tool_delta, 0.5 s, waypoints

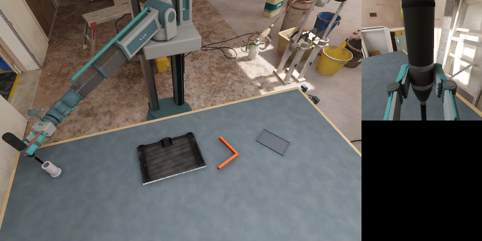R -645 681 391, -25 -2 -97, -97 0 25, 34. Base. Camera 909, -2 79 61, 100 3 0

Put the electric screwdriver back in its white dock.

R481496498500500499466
